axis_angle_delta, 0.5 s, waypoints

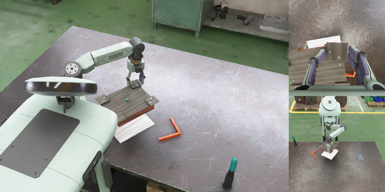R 758 5 207, -5 5 -100, 74 -67 -7, 68. Base. Camera -530 -610 1448, 67 29 -69, 39 -92 -1

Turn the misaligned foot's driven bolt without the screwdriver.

position: -0.1 -0.1 1.6; rotation: -0.08 -0.02 -1.00 5.5; gripper: 2.8
base: 0.0 0.0 0.0
